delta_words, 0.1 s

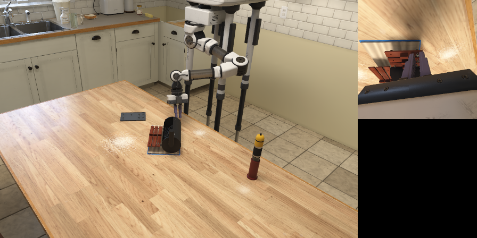R 26 822 1466, 9 94 -32, 97 0 25, 11. Base. Camera 891, 2 50 87, 100 -4 0

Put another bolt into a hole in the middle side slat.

R left 5 up 21 away 1 tipaway 2 cw 1 tipleft 1
